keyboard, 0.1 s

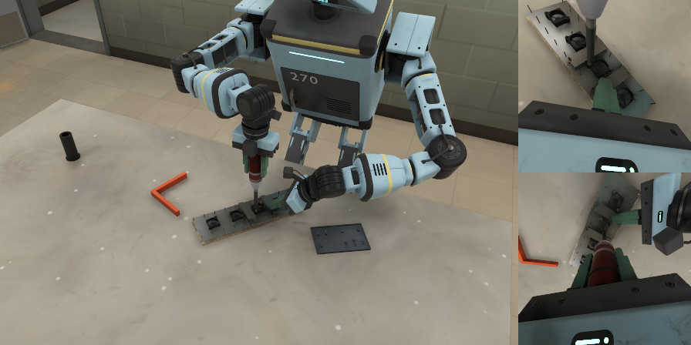R -13 739 902, -1 100 0, 91 1 -41, 36. L 39 878 914, -68 67 30, 40 1 91, 0. Base. Camera 921, 0 64 77, 100 0 0

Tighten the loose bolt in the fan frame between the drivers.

R> f2 x10
